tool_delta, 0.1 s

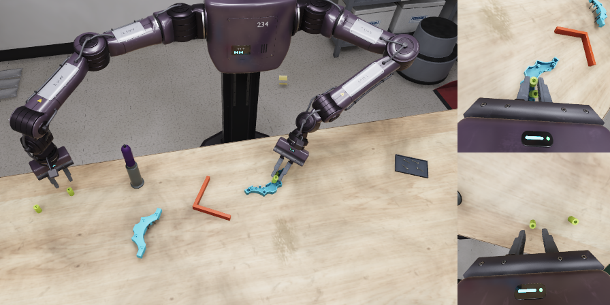R -544 1023 689, 0 100 -1, -81 0 -58, 34. L 165 1059 736, -45 75 -49, -86 -22 46, 16. Base. Camera 1108, 0 79 62, 100 0 0

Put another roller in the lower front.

R500500500 L497499504500500500484 B500500500
